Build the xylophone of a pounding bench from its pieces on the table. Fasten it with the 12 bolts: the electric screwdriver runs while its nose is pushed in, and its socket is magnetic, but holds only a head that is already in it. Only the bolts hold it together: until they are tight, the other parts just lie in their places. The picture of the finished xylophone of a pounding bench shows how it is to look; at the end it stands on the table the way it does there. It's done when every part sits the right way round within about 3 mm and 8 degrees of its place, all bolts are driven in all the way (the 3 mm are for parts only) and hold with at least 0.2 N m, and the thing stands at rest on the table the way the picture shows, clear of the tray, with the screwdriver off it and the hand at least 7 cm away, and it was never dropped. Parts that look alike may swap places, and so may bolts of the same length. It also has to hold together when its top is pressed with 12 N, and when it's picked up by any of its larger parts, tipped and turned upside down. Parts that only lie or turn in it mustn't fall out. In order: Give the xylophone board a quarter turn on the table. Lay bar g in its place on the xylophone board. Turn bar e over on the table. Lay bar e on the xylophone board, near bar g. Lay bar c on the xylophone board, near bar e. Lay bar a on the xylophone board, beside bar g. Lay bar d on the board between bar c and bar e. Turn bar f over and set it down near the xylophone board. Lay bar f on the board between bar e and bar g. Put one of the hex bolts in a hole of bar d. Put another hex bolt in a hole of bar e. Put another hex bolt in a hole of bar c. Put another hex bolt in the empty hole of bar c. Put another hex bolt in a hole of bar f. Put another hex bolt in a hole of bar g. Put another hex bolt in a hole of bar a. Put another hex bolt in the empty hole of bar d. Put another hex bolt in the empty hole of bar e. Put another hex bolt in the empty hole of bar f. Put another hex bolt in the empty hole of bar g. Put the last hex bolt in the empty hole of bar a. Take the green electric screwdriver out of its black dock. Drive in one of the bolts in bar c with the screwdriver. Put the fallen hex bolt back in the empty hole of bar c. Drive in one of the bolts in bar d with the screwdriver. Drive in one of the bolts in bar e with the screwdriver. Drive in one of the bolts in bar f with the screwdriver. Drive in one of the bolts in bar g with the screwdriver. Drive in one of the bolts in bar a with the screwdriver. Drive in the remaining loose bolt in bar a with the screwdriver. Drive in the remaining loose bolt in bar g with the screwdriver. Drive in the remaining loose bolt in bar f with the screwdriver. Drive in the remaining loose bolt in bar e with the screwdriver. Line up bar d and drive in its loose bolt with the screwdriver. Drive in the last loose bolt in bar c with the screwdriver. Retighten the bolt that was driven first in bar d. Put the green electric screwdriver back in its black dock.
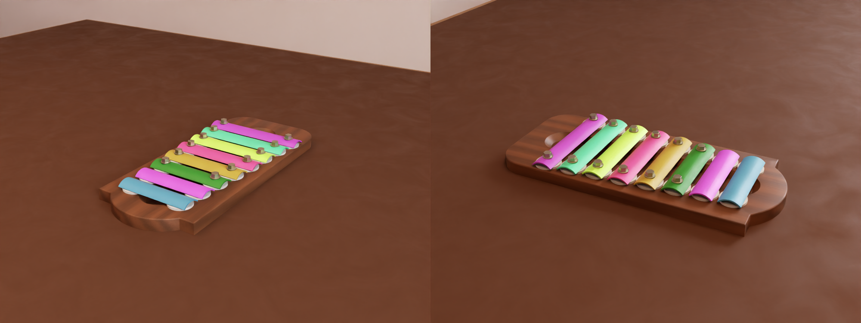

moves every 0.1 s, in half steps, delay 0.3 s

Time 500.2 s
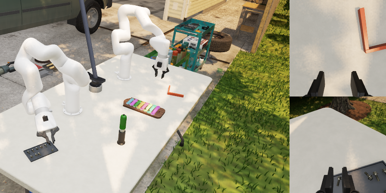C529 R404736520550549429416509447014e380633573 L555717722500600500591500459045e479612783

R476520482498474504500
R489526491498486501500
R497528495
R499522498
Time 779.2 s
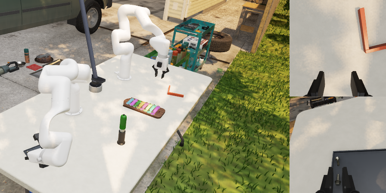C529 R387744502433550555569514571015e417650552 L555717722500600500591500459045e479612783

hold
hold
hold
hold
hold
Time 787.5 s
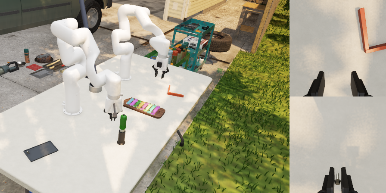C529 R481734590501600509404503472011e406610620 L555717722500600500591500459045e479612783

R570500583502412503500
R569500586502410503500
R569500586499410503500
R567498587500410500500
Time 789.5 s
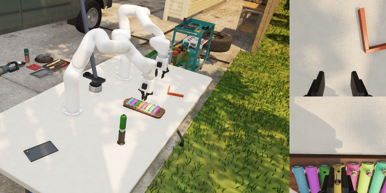C529 R527739665494600494591503458011e452623624 L555717722500600500591500459045e479612783

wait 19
R499504503
R499506503
R498506501
R502504499499500498500
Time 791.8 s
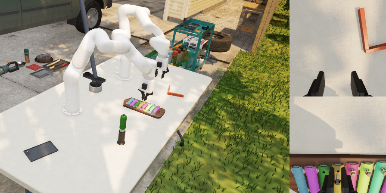C529 R528738665494600494591503458011e452623624 L555717722500600500591500459045e479612783

hold
R500504500
hold
hold
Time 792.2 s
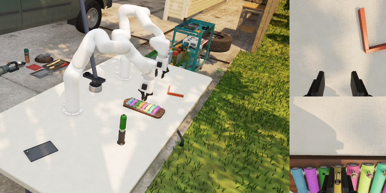C529 R528739665494600494591503458011e452623624 L555717722500600500591500459045e479612783

R500500500
hold
R499500498
hold
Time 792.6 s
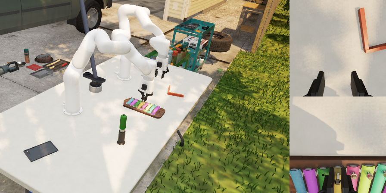C529 R528740665495600494591502458011e453623624 L555717722500600500591500459045e479612783

R500502500498500501500
hold
R501502502497500502500
R501502502494500502500
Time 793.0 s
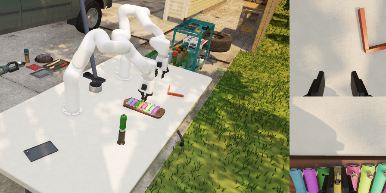C529 R528740665495600494591502458011e452623624 L555717722500600500591500459045e479612783

R499504503491498504500
R502504503491498504500
R502504503491500504500
R501506502491500504500
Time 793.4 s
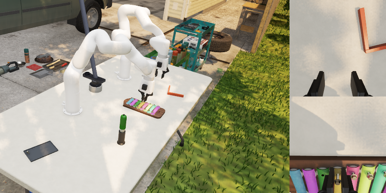C529 R528741665493599491591502458011e454624625 L555717722500600500591500459045e479612783

R501504502
R500504500
hold
hold
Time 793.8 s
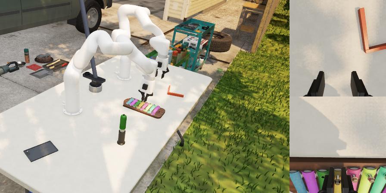C529 R528742665491598485591502458011e456627627 L555717722500600500591500459045e479612783

hold
hold
hold
R500500500500500500515
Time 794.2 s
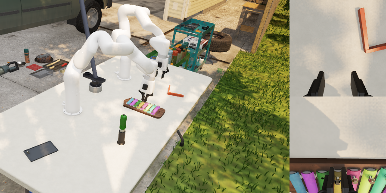C529 R528742665490598484591502458011e457627627 L555717722500600500591500459045e479612783

R500500500500500500504
hold
R500492500
R500482500
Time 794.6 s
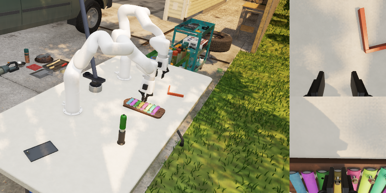C529 R528742665490598484591502458011e456627627 L555717722500600500591500459045e479612783

R502474499
R500478500
R500484500
hold
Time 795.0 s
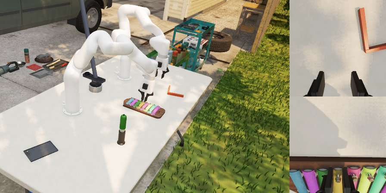C529 R528740665490598484591502458015e456626627 L555717722500600500591500459045e479612783

hold
hold
R500500500
hold
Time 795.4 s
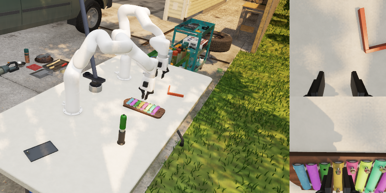C529 R528737666490598484591502458015e454625627 L555717722500600500591500459045e479612783

hold
hold
hold
hold
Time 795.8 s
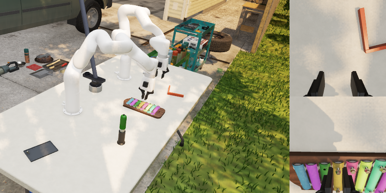C529 R528737665490598484591502458015e454625627 L555717722500600500591500459045e479612783

hold
hold
hold
hold
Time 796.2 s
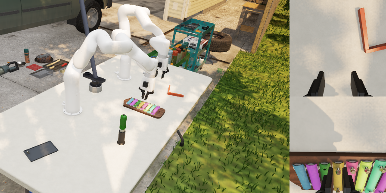C529 R528737665490598484591502458015e454625627 L555717722500600500591500459045e479612783

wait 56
R497500495
R490498481503502498500
R479498461507502496500
R468498437512502492500
R455500422515502490500
R452500409516502487500
